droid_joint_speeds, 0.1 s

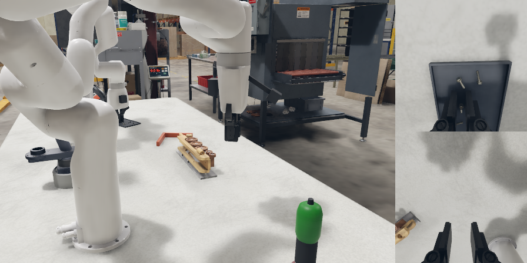R joints 40 -37 -36 145 -23 68 55, 379 -340 979, 1 0 -100, -60 -80 0, 26. L joints 0 9 -58 150 18 26 41, 240 648 790, 0 0 -100, 91 42 0, 11. Camera 37 -1019 1201, 34 90 -29, 94 -35 -1

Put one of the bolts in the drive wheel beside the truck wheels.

[0.00, 0.00, 0.00, 0.00, 0.00, 0.00, 0.00, 0.71, -0.07, 0.07, 0.10, -0.01, 0.14, -0.03, -0.10, 0.87]
